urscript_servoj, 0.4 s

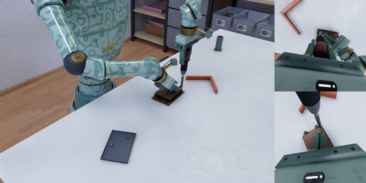R joints 56 17 -80 80 -125 43 -31, 486 80 802, 18 68 -71, 97 -25 0, 2. L joints 100 26 -106 92 -113 89 39, 501 115 937, -1 -1 -100, 0 -100 1, 34. Torso joints 331. Base. Camera 1022 -780 1446, -55 62 -55, 75 67 0
servoj([0.9857, 0.2887, -1.4014, 1.3984, -2.1846, 0.7533, -0.5398]) # right
rq_move(251) # right
servoj([1.7537, 0.4614, -1.8570, 1.6039, -1.9772, 1.5573, 0.6725]) # left
rq_move(176) # left
set_torso([0.331])
set_base([0.000, 0.000, 0.0000])

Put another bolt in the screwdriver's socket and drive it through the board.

servoj([0.9852, 0.2872, -1.4029, 1.3958, -2.1845, 0.7549, -0.5398]) # right
rq_move(255) # right
servoj([1.7545, 0.4565, -1.8572, 1.6047, -1.9776, 1.5600, 0.6767]) # left
rq_move(198) # left
